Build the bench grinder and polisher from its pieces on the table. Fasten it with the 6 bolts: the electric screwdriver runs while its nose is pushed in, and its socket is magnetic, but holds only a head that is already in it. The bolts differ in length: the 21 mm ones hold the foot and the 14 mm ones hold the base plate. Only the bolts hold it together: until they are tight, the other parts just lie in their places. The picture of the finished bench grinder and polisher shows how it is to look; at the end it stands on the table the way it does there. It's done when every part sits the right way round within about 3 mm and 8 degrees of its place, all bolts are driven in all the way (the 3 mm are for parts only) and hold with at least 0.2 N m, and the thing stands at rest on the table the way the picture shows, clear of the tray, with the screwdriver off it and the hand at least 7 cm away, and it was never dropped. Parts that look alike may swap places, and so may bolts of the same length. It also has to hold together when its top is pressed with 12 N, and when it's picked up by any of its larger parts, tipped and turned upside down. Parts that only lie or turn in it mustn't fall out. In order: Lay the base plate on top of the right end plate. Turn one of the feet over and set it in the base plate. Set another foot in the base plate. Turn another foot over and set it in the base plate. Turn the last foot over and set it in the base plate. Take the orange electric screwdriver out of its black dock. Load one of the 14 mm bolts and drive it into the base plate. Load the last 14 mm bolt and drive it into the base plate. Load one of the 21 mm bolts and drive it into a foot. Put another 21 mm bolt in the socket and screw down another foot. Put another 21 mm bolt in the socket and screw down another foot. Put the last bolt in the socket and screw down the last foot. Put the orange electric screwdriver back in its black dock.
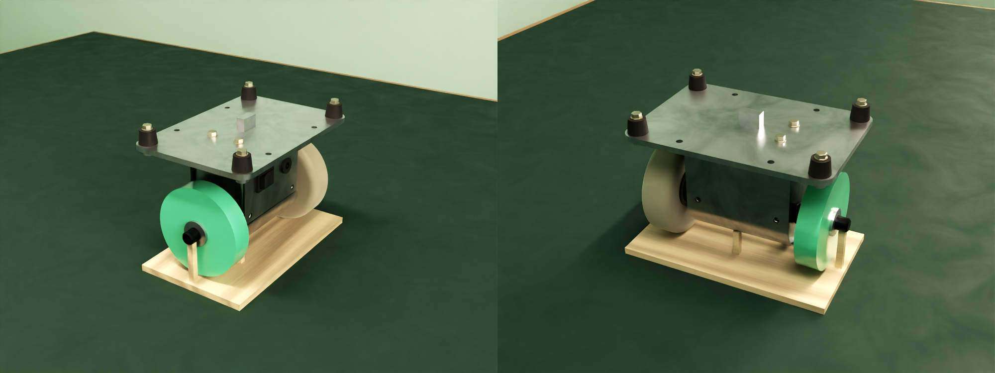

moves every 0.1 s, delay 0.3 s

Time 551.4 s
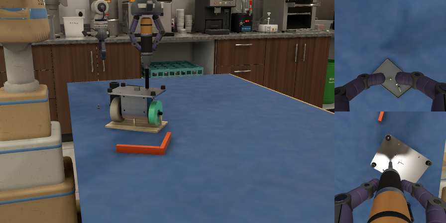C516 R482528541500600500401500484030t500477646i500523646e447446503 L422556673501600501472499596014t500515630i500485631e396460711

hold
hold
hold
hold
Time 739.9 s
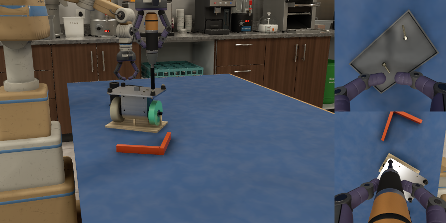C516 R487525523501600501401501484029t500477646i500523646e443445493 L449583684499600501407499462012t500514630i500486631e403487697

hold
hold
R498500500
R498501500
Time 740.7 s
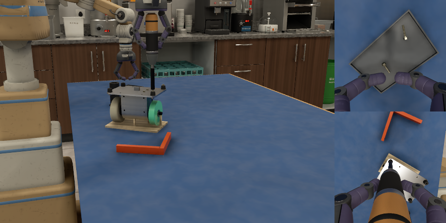C516 R487525523501600501401501484029t500477646i500523646e443445493 L449583684499600501407499462012t500514630i500486631e404487697

R498501500
hold
hold
hold
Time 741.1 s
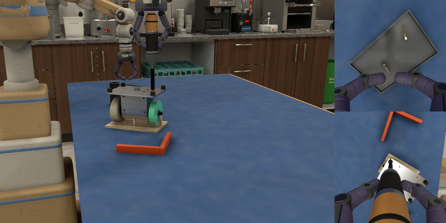C516 R487525523501600501401501484029t500477646i500523646e443445493 L449583684499600501407499462012t500514630i500486631e404487697

hold
R498501500
hold
R498501501
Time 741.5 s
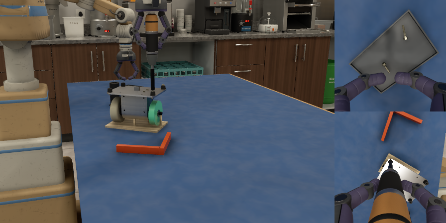C516 R487525522501600501401501484029t500477646i500523646e443445493 L449583684499600501407499462012t500514630i500486631e404487697

hold
hold
R498501500
hold
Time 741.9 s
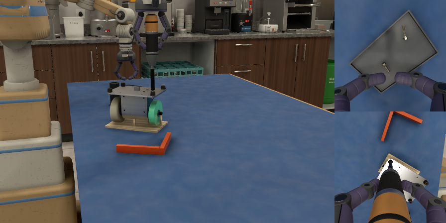C516 R487526522501600501401501484029t500477646i500523646e443445493 L449583684499600501407500462012t500514630i500486631e403487697

hold
hold
R498501501
hold
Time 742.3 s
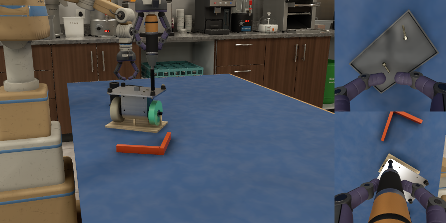C516 R487526522501600501401501484029t500477646i500523646e443446493 L449583684499600501407499462012t500514630i500486631e403487697

R499501500
hold
R498501500
hold
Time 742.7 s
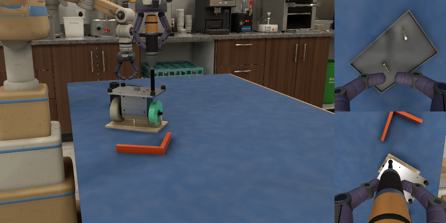C516 R487526523501600501401501484029t500477646i500523646e443446493 L449583684499600501407500462012t500514630i500486631e403487697

R498501501
hold
hold
R498501500
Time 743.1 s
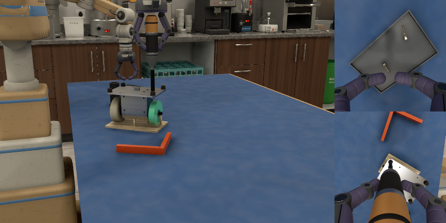C516 R487526522501600501401501484029t500477646i500523646e443446493 L449583684499600501407499462012t500514630i500486631e403487697

hold
hold
R498501501
hold
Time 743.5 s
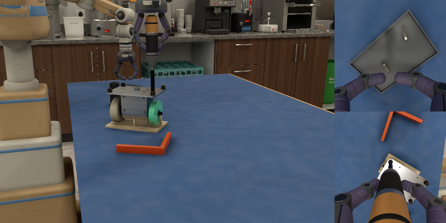C516 R487526522501600501401501484029t500477646i500523646e443446493 L449583684499600501407499462012t500514630i500486631e404487697

R498501500
hold
R498501500
hold
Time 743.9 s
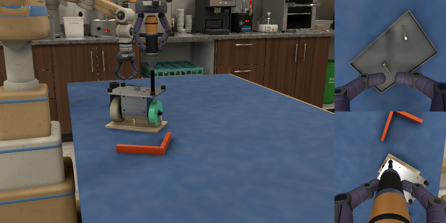C516 R487526523501600501401501484029t500477646i500523646e443446493 L449583684499600501407500462012t500514630i500486631e403487697

hold
hold
R498502500
hold
